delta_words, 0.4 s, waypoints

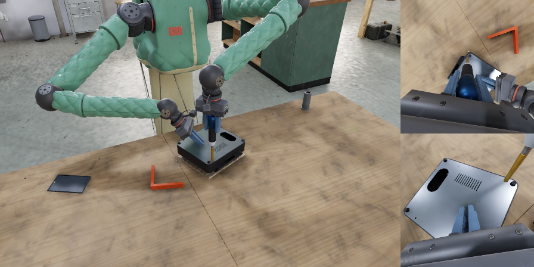R -19 818 1119, 64 76 -8, -12 0 -99, 7. L 29 670 1004, 0 100 1, -89 0 45, 35. Camera 913, -1 57 82, 100 2 0

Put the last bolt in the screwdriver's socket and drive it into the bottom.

R down 3 tipaway 0 open 1 L up 9 tipaway 0 close 35
